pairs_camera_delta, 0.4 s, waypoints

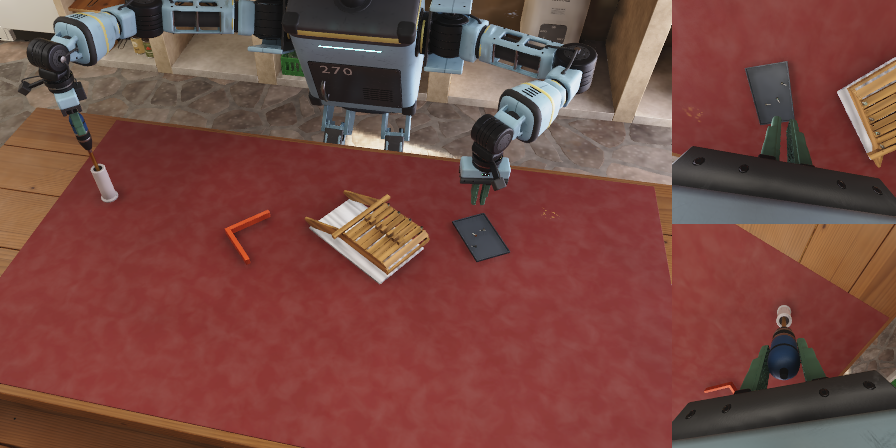R -669 -256 1587, 3 67 74, -46 -65 61, 36. L 353 -62 1516, 3 67 75, -100 -3 6, 10. Base. Camera 1241, -3 -67 -74

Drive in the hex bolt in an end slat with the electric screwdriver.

R: position x=-1 y=-46 z=-50 rotation rx=+0.0 ry=-0.1 rz=+0.1 grip=-10 | L: position x=+0 y=+0 z=+0
